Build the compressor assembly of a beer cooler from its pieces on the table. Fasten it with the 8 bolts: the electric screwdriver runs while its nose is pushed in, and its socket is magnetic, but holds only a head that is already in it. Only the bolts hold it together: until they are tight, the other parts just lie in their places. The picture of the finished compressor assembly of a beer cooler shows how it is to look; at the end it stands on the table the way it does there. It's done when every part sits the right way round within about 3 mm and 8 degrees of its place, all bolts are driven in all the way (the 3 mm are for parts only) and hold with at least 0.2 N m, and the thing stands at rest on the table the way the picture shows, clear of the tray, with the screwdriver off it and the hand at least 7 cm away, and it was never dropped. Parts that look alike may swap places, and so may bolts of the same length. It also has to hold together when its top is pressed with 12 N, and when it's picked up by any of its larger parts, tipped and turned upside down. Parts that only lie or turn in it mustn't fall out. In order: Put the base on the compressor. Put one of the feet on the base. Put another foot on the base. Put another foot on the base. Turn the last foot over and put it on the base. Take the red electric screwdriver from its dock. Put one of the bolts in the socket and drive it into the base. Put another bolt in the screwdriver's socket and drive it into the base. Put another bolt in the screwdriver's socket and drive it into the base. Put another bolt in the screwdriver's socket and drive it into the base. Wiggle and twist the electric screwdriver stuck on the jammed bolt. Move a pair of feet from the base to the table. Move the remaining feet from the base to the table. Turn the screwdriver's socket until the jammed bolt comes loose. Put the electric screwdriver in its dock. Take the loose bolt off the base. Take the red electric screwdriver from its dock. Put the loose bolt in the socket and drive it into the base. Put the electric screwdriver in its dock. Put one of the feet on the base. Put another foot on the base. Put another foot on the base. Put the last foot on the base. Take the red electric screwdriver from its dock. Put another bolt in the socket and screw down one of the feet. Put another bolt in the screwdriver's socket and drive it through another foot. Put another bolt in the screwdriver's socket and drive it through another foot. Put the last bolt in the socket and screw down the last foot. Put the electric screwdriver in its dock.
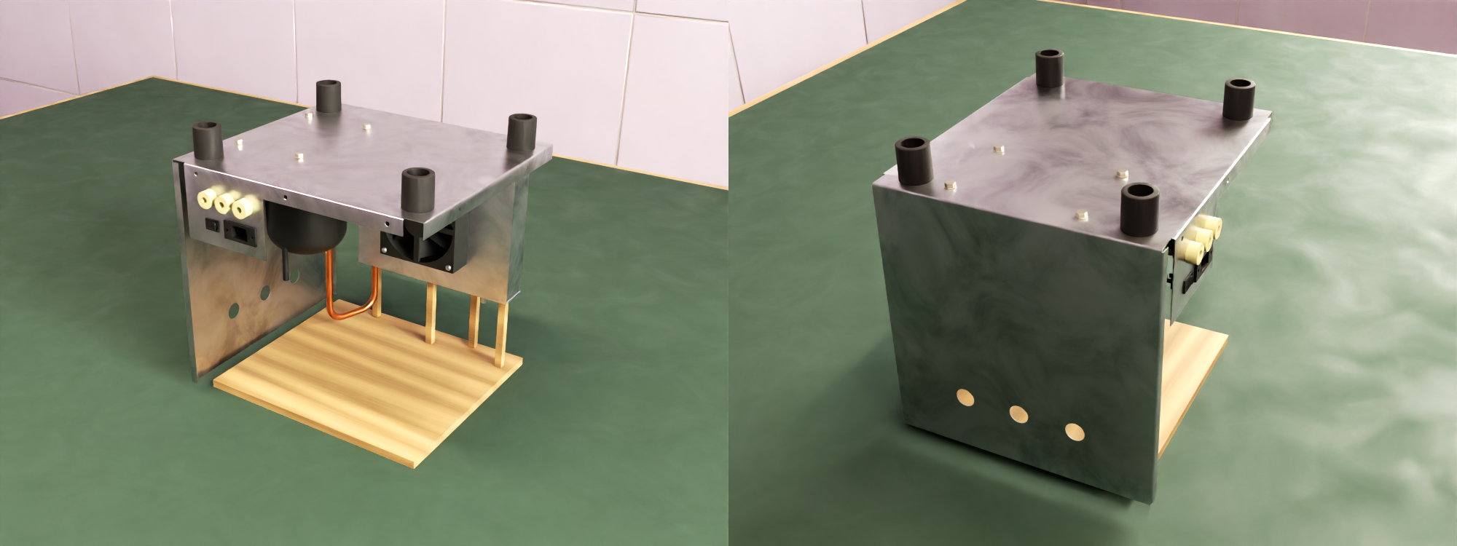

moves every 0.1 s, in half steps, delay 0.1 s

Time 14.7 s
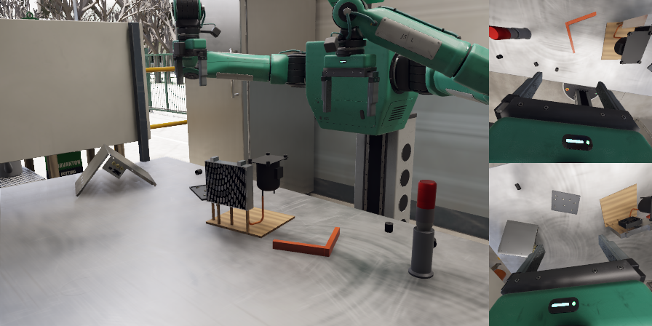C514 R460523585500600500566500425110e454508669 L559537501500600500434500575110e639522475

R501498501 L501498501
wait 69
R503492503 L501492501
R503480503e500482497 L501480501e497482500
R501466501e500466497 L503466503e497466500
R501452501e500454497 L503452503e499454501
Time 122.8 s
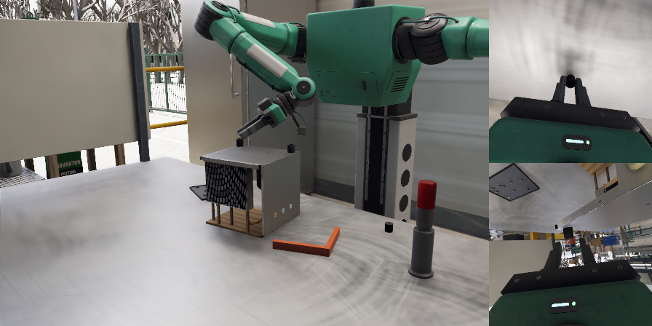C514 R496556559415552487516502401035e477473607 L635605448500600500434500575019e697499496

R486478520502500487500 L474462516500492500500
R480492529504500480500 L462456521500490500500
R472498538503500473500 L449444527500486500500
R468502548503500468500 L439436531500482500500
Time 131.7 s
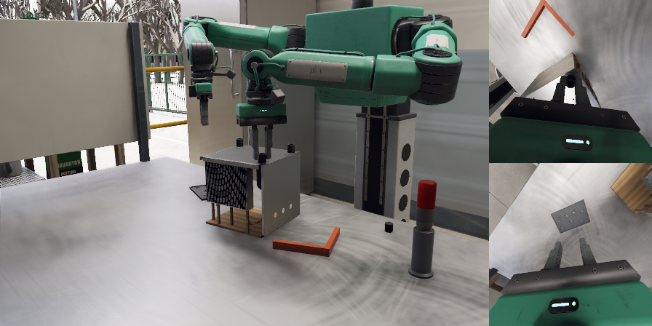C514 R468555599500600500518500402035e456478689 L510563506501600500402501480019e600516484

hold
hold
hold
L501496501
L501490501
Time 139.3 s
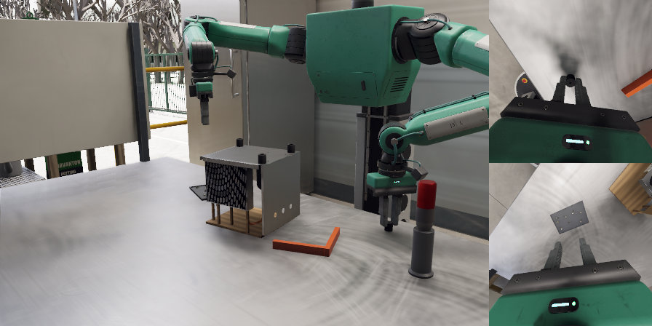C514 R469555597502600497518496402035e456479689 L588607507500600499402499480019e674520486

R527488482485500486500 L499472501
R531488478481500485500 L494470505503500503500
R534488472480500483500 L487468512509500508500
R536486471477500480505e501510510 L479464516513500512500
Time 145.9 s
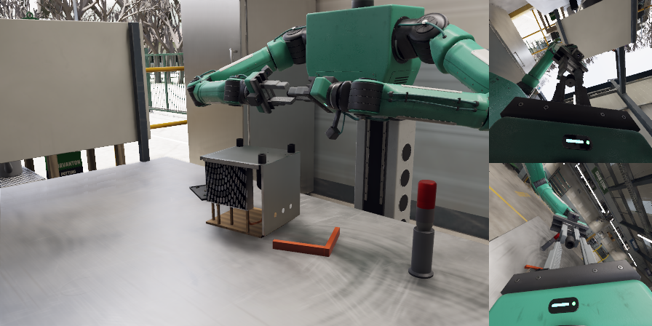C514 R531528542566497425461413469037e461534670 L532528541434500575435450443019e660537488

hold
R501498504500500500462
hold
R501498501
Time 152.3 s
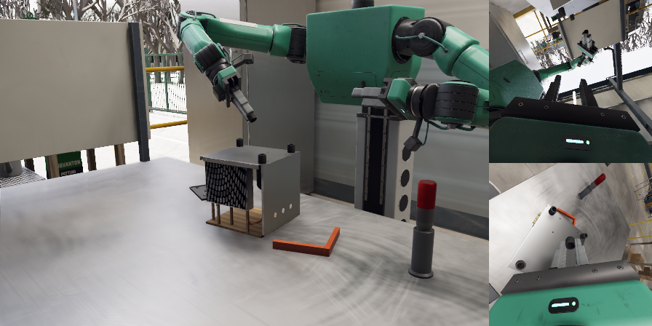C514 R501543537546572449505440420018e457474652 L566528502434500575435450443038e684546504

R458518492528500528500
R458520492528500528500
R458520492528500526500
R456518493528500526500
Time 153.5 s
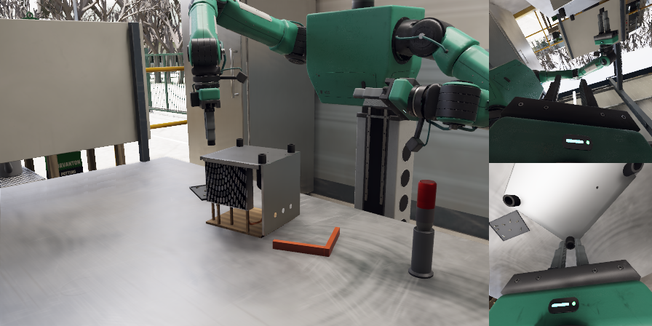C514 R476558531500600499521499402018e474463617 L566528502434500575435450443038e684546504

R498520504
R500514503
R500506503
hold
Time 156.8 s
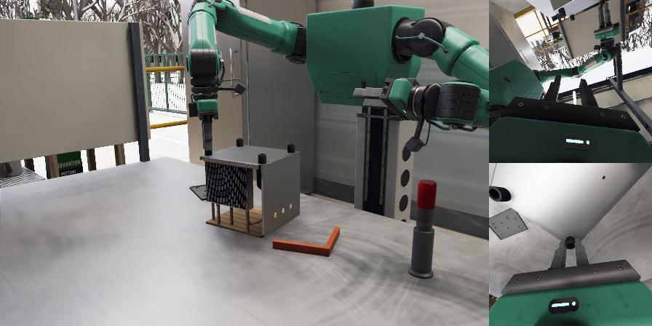C514 R475562531500600500521500402018e472468617 L566528502434500575435450443038e684546503

R501498501
hold
hold
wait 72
R500498503500500500518
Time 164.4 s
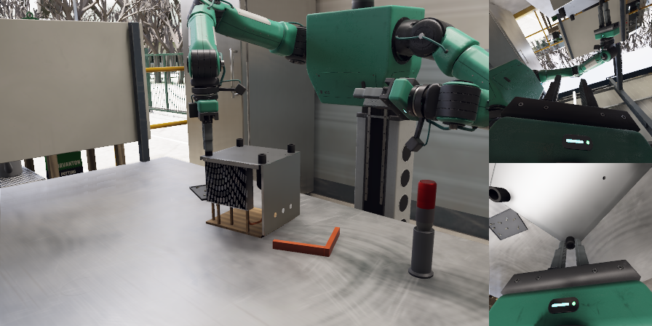C514 R475562531500600499521499402018e472469617 L566528502434500575435450443038e684546504

hold
hold
hold
R500496503 L501498501499500499500
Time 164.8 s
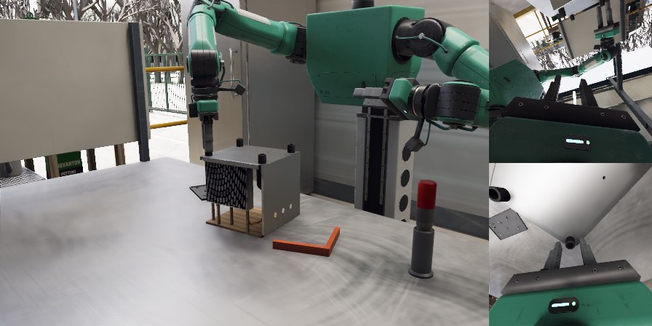C514 R475562531500600500521500402036e472469617 L566528502434500575435450443038e684546504

R501490501 L501500499497498497500
R501482501 L503500492496498493500
R503470503 L508502485491496487500
R503462506 L510504478485494481500
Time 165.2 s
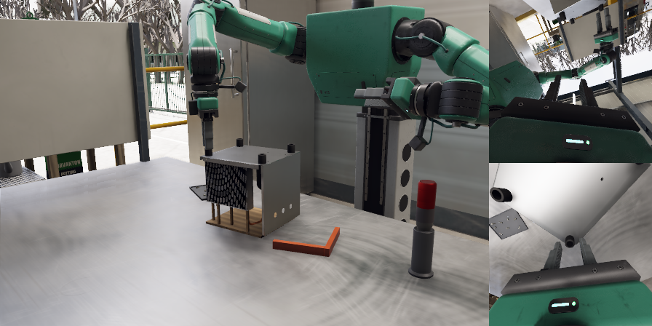C514 R476559531500600500521500402036e472467617 L567528500433506574433452443038e685542502

R501462513 L513506470483492475500
R496468522500496500500 L515508463480492472500
R494476538500492500500 L515508460480490469500
R491488556500490500500 L516510461480490469500
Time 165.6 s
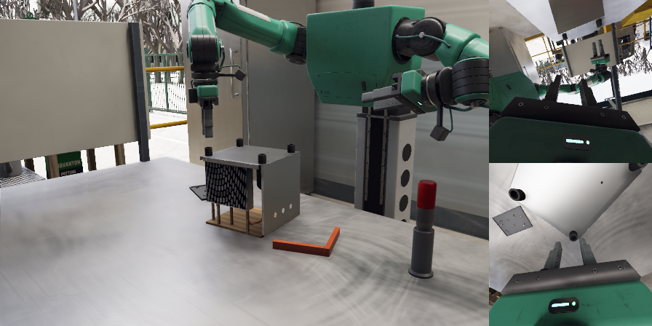C514 R475552536500600500525500403036e470463623 L570531491432533566427460445038e689529497

R489502574500488500500 L516514464479490471500
R487512584500484500534e472492562 L516518464479490471522
R488528589500482500500 L516522464479490471500
R490542587500482500500 L516524464479490471500
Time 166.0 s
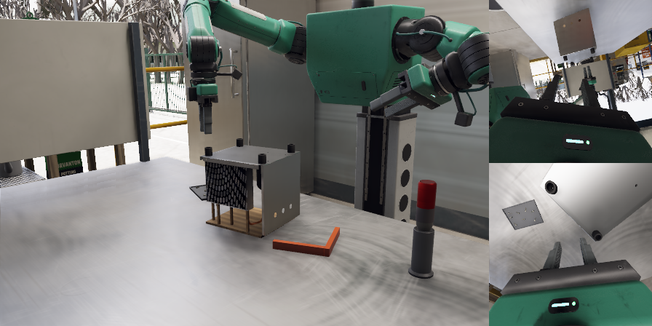C514 R472555552500600499534499406060e464461637 L573535483437554556423467445060e690519495

R490556584501482499500e467546565 L516528464480490469500
R488564580501482499500 L515528463479490468500
R490568579500482500500e470562562 L515528463479492468500
R491566577500482500500 L516524461479492471500
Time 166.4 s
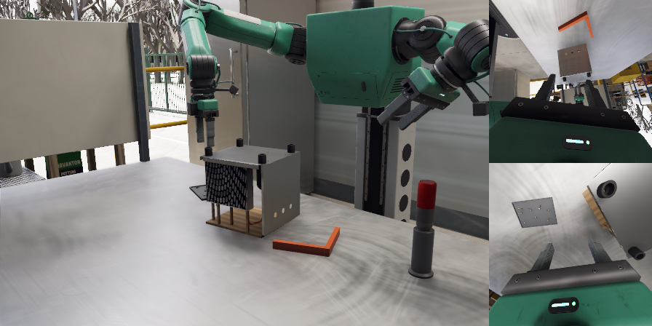C514 R470568568500600499547500412070e458471651 L576541474449574543420477444060e687517492

R491570577500482500500e478560560 L518526463478490469500
R491570577500482500500e481566563 L519524464478490469500
R491568577500482500500 L520524466479490471500
R493562570500482500500e493556558 L520524466480490469500
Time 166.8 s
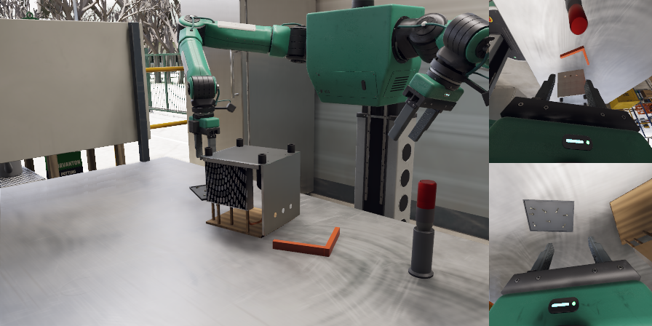C514 R468584585500600499559499419070e454483665 L580547466465590527420486441060e683517490

R494554559500484500500e496556552 L520524463479490468500
R493540544500488500500 L518524463478490469500
R495526531 L519524464479492471500
R499516520501496501500 L520528469480492472500
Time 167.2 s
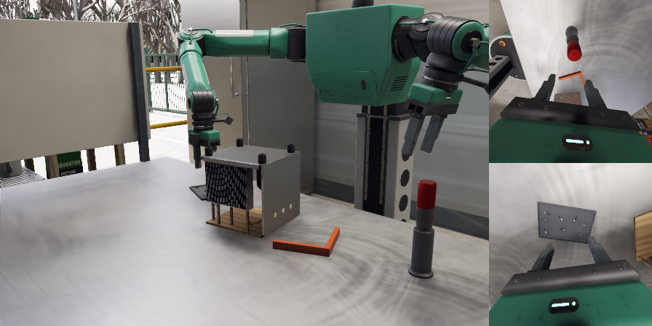C514 R467593595500600500566500425070e453491674 L584553458485598510423495437060e677519487

R500506508 L517536474484492476500
R500500503 L512546481488494481500
L508556488492498488500
L506564495495498494500
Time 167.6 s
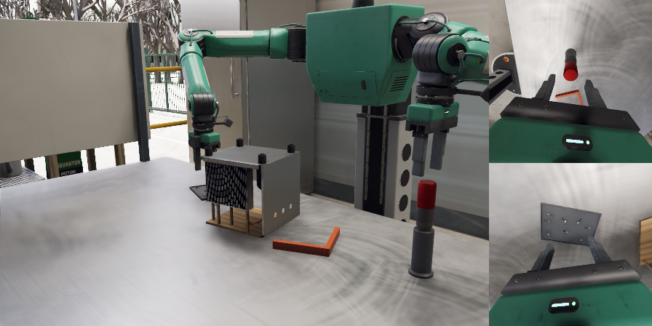C514 R467594596500600500567500425070e453491674 L587563452499600501425500434060e673522487

L503566500
L500566503
L500558503
L501550501
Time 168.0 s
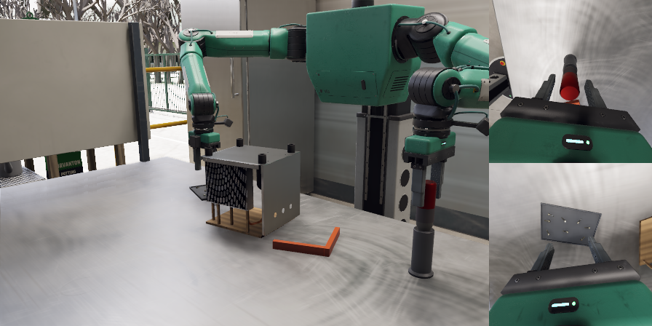C514 R467594596500600500566500425070e453491674 L587579452500600500425500433060e673526488

L503536500
L504524502
L503514503
L501508501
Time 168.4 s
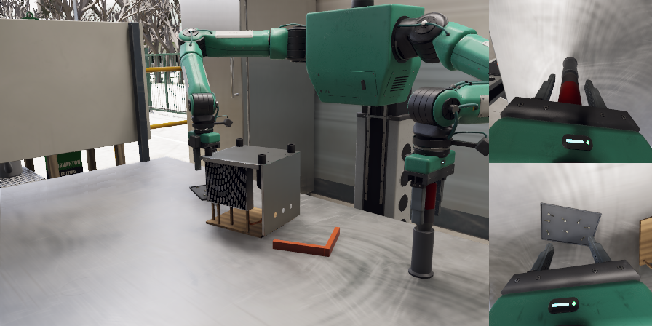C514 R467594596500600500566500425070e453491674 L588584452500600500425500433060e674528489

hold
L500498503
hold
hold
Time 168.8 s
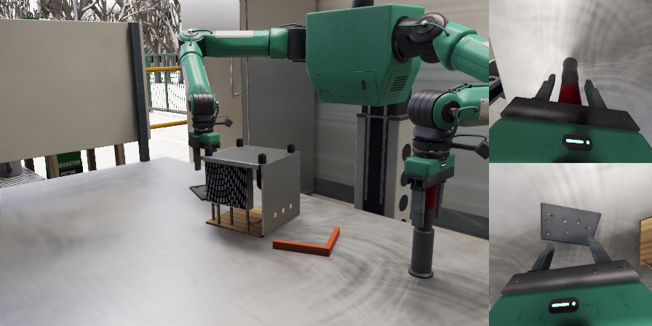C514 R467594596500600500566500425070e453491674 L588584452500600500425500433060e673528489

L501498501
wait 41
L500498503
L498498504
L500498506
hold
L500498503
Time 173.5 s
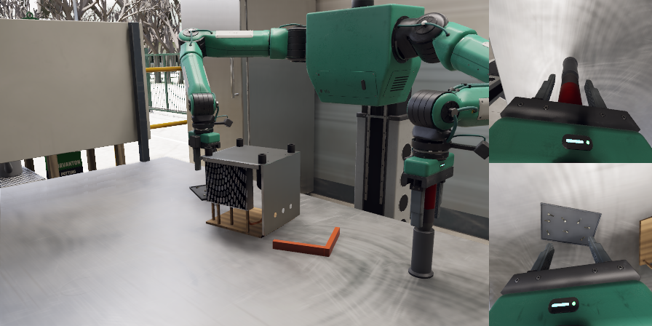C514 R467594596500600500566500425070e453491674 L587584452500600500425500433060e673528489

L500498503500500500460
L501498501500500500460
L501498501500500500460
L501498501500500500490
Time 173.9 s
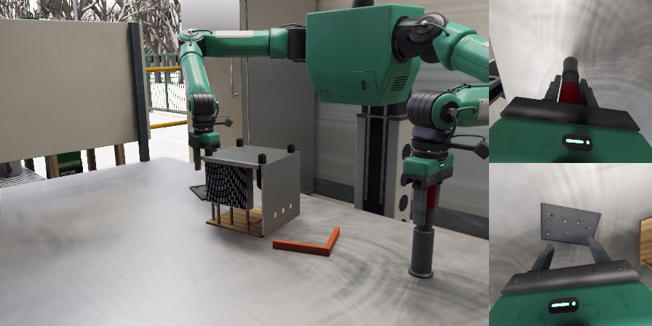C514 R467594596500600500566500425070e453491674 L587584452500600500425500433034e673528489

L501496501500500500490
R500500503499502499500 L501492501500500500490
R501500504499506499500 L500482503
R501500504500514500500 L500464503
R500502506499520501500 L500446503
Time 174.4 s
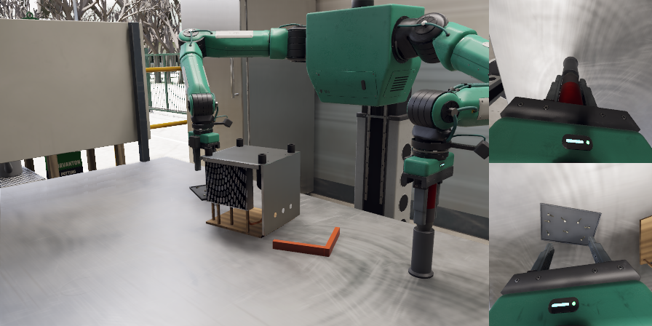C514 R467594596500600500564500423070e453491675 L587583452500600500425500433034e673528489

R500502506499526501500 L501432501
R500502506500532500500 L503418503
R500504506500534500500 L503416503
R498504507500536500500 L500416503
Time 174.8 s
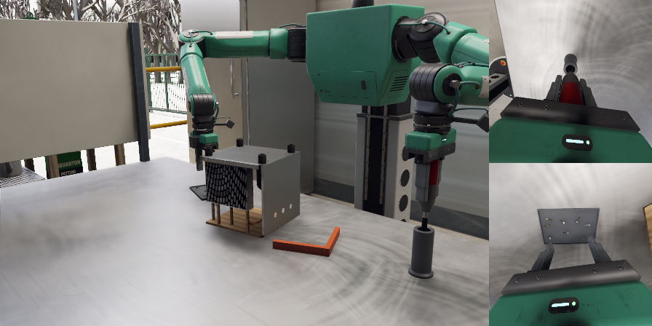C514 R466595596500600500546500411070e453493676 L588568453500600500425500433034e673523487

R498504507500536500500 L494426508500504500500
R500504506500536500460 L488436516500508500500
R500504506500536500460 L477450531500512500500e477492486
R498504504500536500460e500502497 L468456545500518500500e475482484
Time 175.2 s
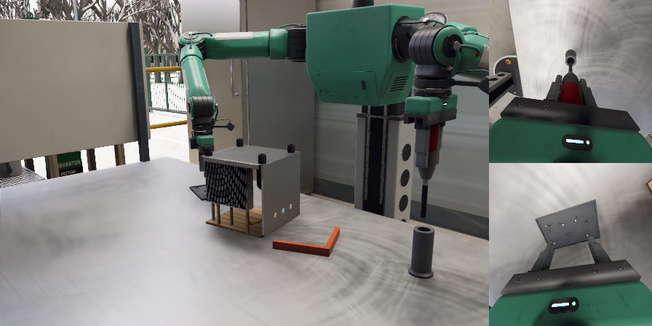C514 R466596597500600500521500402049e453494677 L586553455500600500423500436034e670520485

R498504504500536500500 L459460559499526499500e467480484
R498502504499536501500 L448460571500532500500e460474482
R500504506499536501500 L440464577500534500500e452474479
R500502506500536500500 L436462581501536501500e443472478
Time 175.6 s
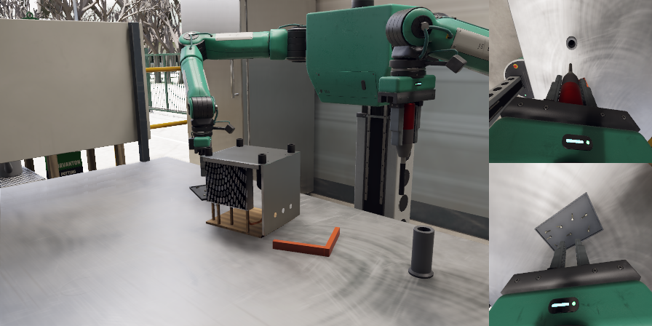C514 R466597598499600500493500400020e453494677 L576546467501600500412500453034e663515481

R500504506500536500500 L440464583501536501500e442466480
R500504506500538500500 L443464583500536500500e440464481
R501504507500538500500 L443462580500536500500e436458482
R500502506500536500500 L442460576501536501500e430456485
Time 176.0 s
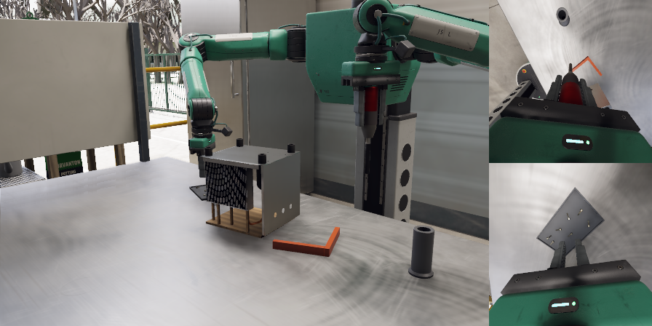C514 R465598599500600500466500406020e454496678 L563539485501600499402500479034e650507477

R500502506499536501500 L439458576501536501500e426452489
R500502506499536501500 L439460576500536500500e421450493
R500502506500536500500 L439458579500536500500e417448497
R500506508500536500500e500516506 L439462579500536500500e413452502
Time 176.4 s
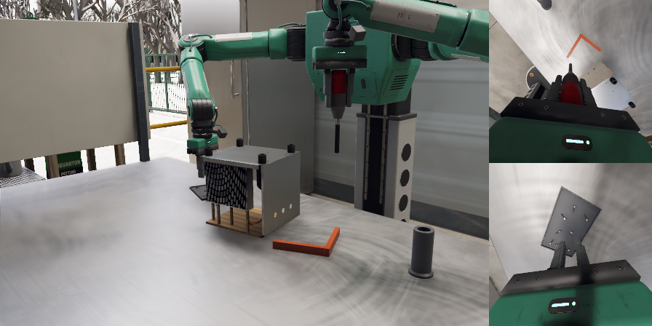C514 R465599600499600500442500419020e454496678 L549531501500600500400500506034e633496475

R498502504500536500500 L436460579501536501500e410450508
R500502506500536500500 L438460577501536501500
R500500503499536501500 L440466580500536500500
R503506506500536500500 L442482582500536500500e411472523
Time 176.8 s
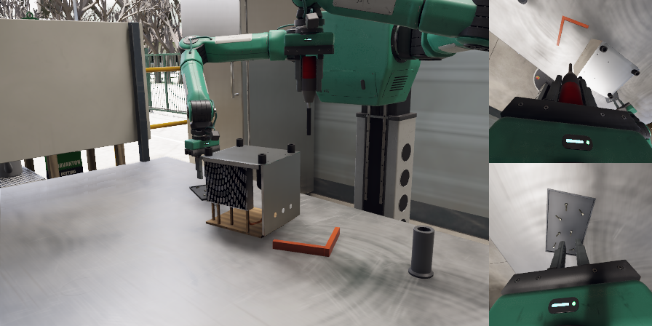C514 R465601601499600500420500440020e454498680 L534522520501600500407501536034e614488478

R503508503500534500500 L439486582501536501500e416456529
R503510503500530500500 L439488579501534501500
R501516501500524500500 L442492579500534500500
R501524501500518500500 L445498576499534501500
